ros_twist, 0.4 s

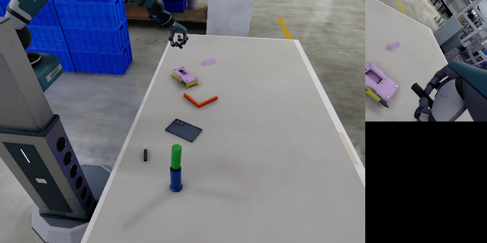R 406 -566 1023, -5 -5 -100, 58 -81 1, 2, tips 18 34 106, 19 57 108, 6 45 63. Base. Camera -740 -729 1551, 74 10 -66, 13 -99 0

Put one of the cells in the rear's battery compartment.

twist: {linear: {x: 0.000, y: 0.000, z: 0.000}, angular: {x: 0.00, y: 0.00, z: 0.00}}
gripper: {position: 0.000}
thumb: {thumb_x: 0.000, thumb_y: 0.000, thumb_z: 0.000}
index: {index_x: 0.000, index_y: 0.000, index_z: 0.000}
middle: {middle_x: 0.000, middle_y: 0.000, middle_z: 0.000}
cmd_vel: {linear: {x: 0.194, y: 0.000}, angular: {z: -0.001}}
